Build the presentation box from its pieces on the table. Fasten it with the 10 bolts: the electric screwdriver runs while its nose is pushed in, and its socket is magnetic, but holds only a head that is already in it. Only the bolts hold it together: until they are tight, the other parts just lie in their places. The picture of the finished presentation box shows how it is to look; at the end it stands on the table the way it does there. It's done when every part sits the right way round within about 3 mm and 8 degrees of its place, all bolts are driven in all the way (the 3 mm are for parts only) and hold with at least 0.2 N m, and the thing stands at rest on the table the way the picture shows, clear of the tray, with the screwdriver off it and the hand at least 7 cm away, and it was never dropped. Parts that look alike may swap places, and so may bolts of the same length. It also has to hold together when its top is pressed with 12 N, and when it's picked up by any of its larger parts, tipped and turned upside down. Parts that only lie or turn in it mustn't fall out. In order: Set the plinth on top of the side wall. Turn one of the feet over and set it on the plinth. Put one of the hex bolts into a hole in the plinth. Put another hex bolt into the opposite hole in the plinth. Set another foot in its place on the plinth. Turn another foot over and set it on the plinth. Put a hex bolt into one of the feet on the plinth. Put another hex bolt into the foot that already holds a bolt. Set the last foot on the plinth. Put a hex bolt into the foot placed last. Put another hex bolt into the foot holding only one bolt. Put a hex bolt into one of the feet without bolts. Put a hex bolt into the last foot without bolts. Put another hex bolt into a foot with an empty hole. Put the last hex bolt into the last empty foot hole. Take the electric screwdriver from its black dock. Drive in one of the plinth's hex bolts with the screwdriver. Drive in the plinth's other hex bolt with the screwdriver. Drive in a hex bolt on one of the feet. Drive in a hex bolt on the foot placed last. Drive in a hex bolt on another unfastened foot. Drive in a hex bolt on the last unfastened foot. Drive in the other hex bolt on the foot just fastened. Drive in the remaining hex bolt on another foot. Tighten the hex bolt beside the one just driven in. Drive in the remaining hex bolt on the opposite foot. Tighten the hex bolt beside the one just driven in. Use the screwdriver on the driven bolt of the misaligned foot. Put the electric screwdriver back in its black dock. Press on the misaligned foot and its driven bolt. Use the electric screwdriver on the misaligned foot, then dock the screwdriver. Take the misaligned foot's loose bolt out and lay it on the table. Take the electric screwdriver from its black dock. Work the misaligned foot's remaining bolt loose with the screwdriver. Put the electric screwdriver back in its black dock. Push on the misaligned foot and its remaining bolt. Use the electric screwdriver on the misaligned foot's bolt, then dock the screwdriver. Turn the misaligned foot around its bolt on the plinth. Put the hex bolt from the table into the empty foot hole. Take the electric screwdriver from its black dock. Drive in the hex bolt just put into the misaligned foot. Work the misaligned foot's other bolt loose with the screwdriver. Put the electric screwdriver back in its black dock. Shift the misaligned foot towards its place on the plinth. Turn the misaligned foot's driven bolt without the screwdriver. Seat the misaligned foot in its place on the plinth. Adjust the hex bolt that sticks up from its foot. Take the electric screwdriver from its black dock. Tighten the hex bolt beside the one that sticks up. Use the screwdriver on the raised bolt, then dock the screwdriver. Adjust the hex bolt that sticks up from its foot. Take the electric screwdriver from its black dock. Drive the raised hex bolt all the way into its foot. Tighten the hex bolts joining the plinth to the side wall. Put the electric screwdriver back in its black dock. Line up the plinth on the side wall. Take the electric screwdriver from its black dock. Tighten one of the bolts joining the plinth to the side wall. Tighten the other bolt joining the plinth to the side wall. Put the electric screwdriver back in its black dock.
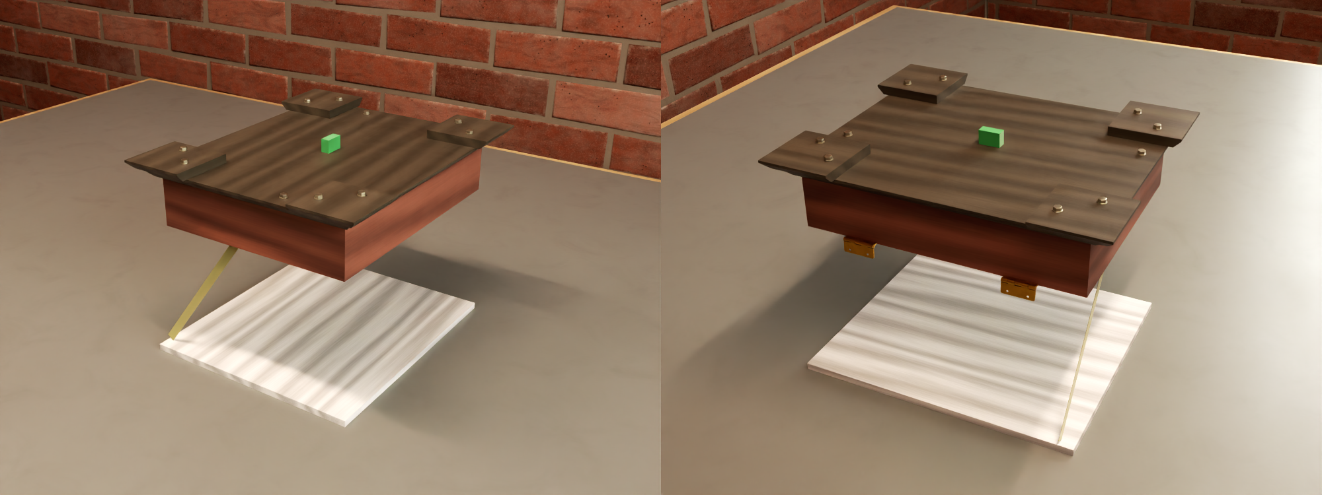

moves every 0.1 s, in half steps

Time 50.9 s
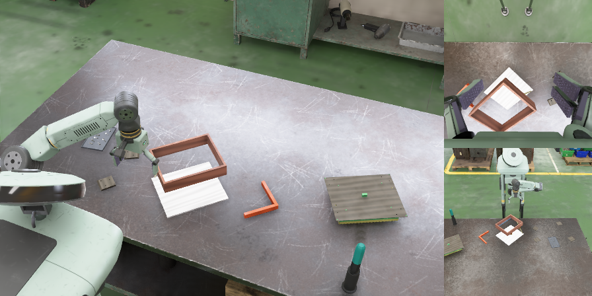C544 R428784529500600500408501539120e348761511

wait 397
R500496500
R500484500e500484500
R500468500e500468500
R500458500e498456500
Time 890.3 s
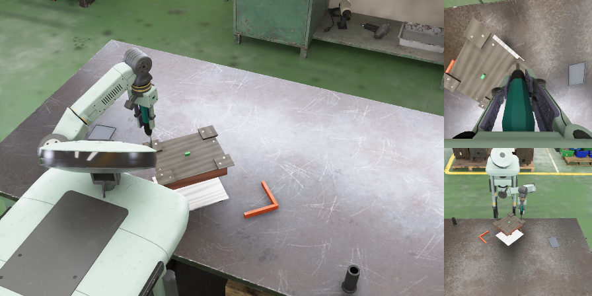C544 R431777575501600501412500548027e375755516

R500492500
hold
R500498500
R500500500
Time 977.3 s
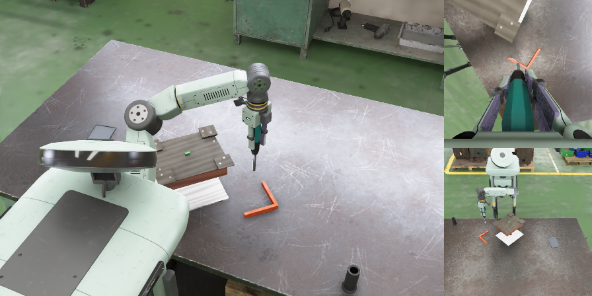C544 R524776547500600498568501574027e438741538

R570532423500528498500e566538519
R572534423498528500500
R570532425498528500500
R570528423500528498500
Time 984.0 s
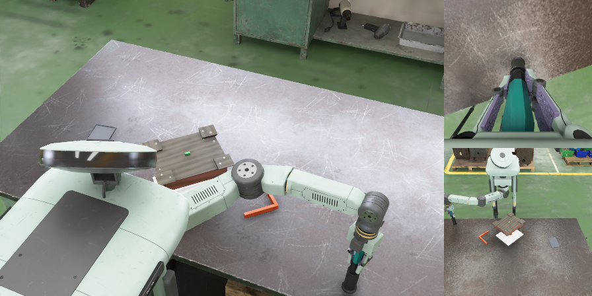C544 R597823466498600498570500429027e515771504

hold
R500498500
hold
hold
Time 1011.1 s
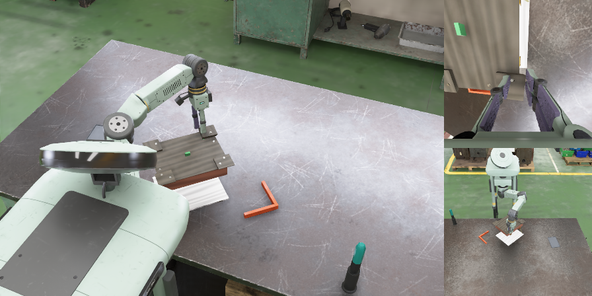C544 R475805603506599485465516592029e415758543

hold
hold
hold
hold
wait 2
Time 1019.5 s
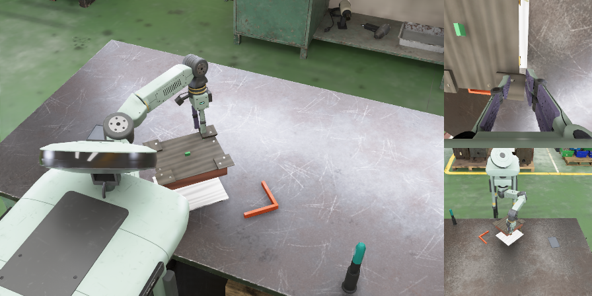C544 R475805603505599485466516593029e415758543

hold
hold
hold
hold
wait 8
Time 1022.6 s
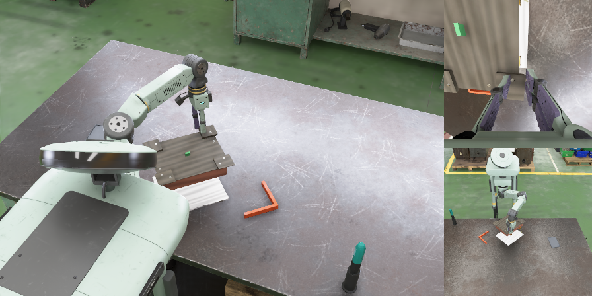C544 R475805603505599485466516593029e415758543

hold
hold
hold
hold
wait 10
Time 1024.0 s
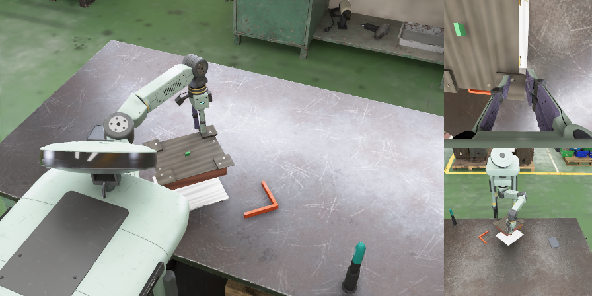C544 R475805603505599485466516593029e415758543

hold
hold
hold
hold
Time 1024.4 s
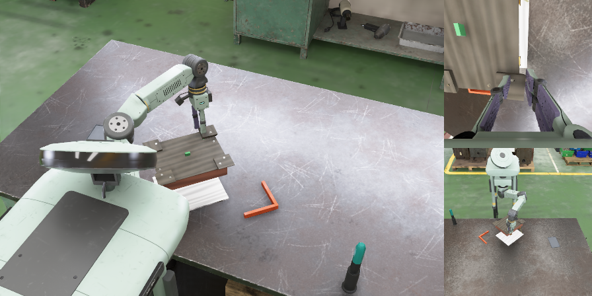C544 R475805603505599485466516593029e415758543

hold
hold
hold
hold
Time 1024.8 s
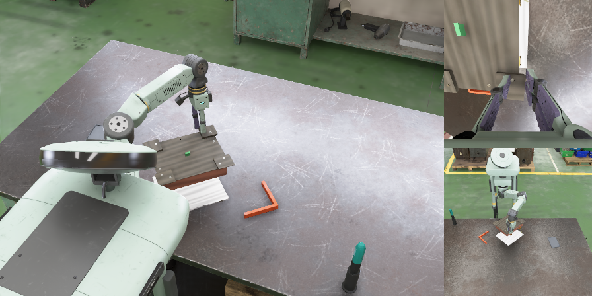C544 R475805603505599485466516593029e415758543

hold
hold
hold
hold
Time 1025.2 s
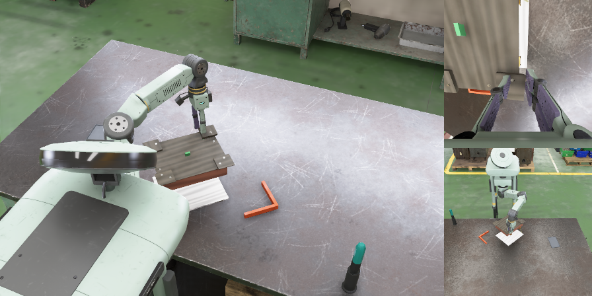C544 R475805603505599485466516593029e415758543

hold
hold
hold
hold
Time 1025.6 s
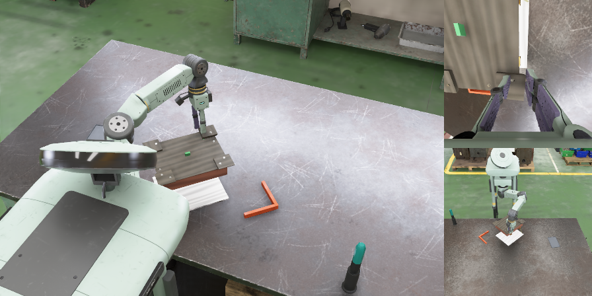C544 R475805603505599485466516593029e415758543

hold
hold
hold
hold
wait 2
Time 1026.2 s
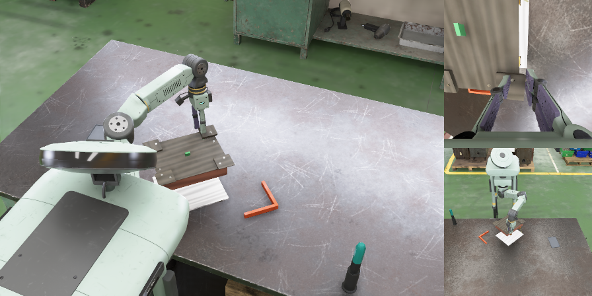C544 R475805603505599485466516593029e415758543

hold
hold
hold
hold
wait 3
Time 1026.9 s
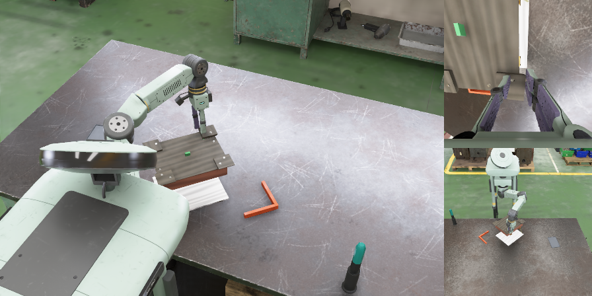C544 R475805603505599485466516593029e415758543

hold
hold
hold
hold
hold
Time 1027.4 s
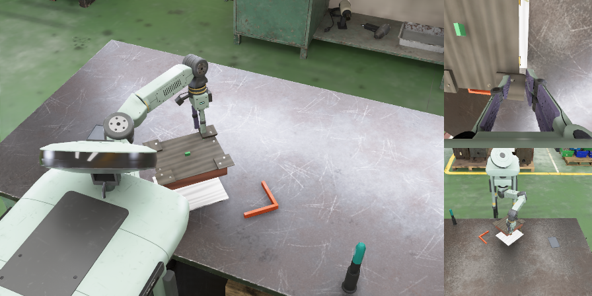C544 R475805603505599485466516593029e415758543

hold
hold
hold
R500500500498498500500
hold
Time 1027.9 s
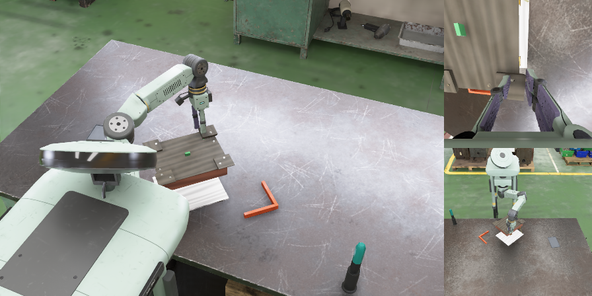C544 R475805603505599485466516593029e415758543

R500500500500498500500
hold
hold
hold
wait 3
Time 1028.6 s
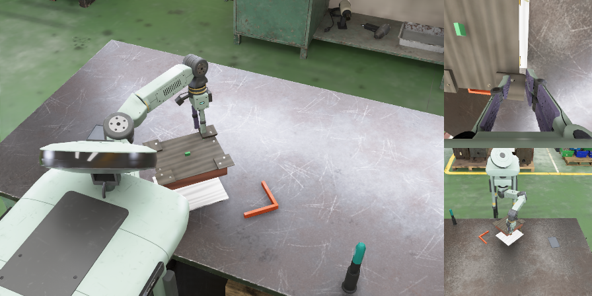C544 R475805603505599485465516593029e415758543

hold
hold
hold
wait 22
R500500500500500500506
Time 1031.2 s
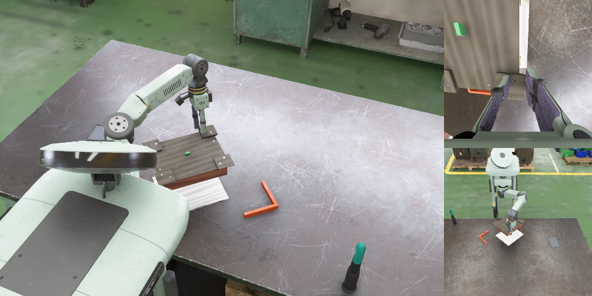C544 R475805603505599485465515593029e415758543

R500500500498502500500
R500500500498506500500
R502500500500506500500
R502500500500508500500
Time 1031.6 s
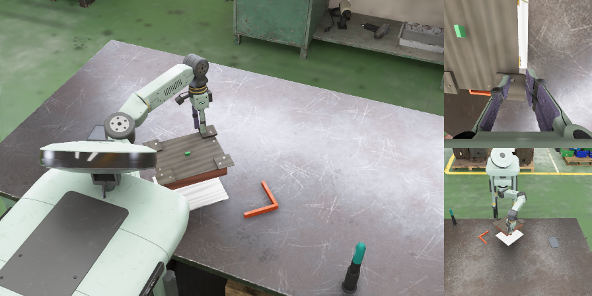C544 R475805603504599485468516593029e416758543

R502502500500508498500
R502502502500508498500
R502502502500510500500
R504502501500510500500
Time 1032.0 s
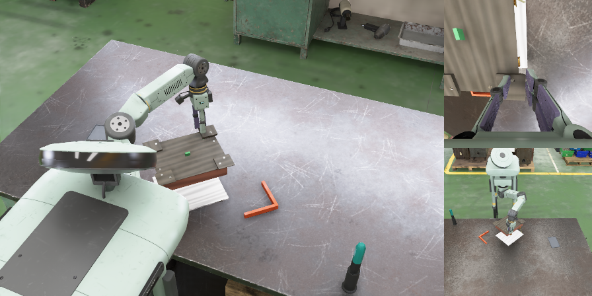C544 R475805603504599484472516595030e416759543

hold
hold
R502502500
hold
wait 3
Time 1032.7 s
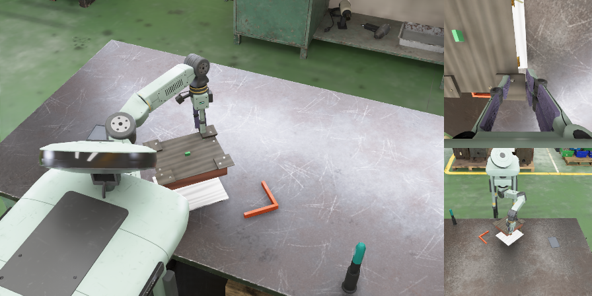C544 R475805603504599484474516595030e417759543

hold
hold
R502500500
R502500500500502500515
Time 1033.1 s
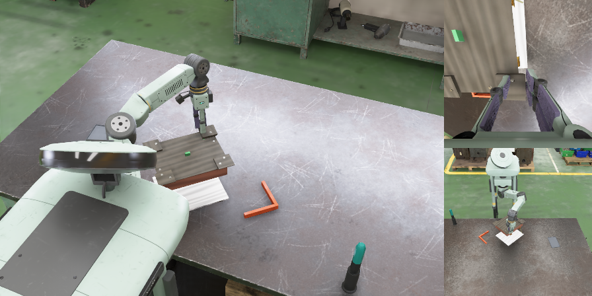C544 R475805603504599484474516595030e417759543

R502500500500502500510
hold
hold
hold
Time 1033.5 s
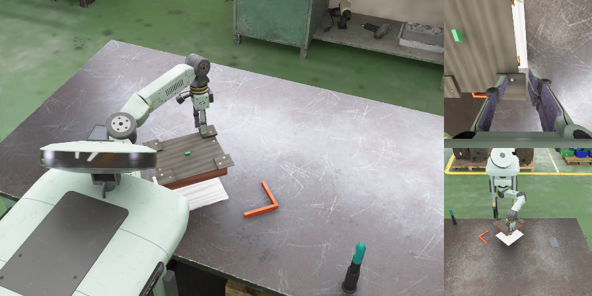C544 R476805603503599484475516596040e417759543

hold
hold
hold
hold
